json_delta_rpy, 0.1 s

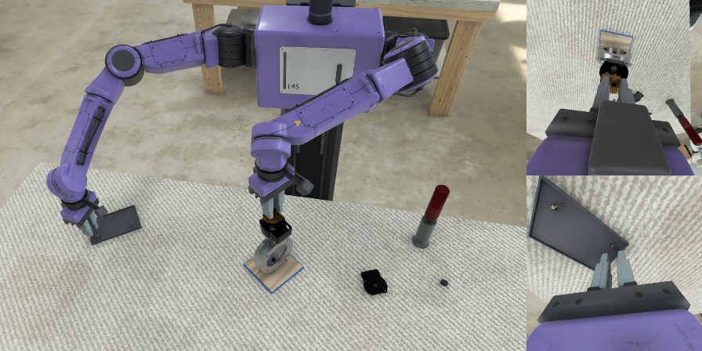R 464 -622 39, -2 -5 -100, 98 -18 -1, 16. L 510 -80 249, 0 1 -100, -74 68 1, 19. Camera 1136 -5 1008, -69 -10 -72, -12 99 -3

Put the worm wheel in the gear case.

{"left": {"position": {"x": -0.3, "y": 0.4, "z": -2.0}, "rotation": {"roll": -0.2, "pitch": 0.2, "yaw": 0.0}, "grip": 0.00}}
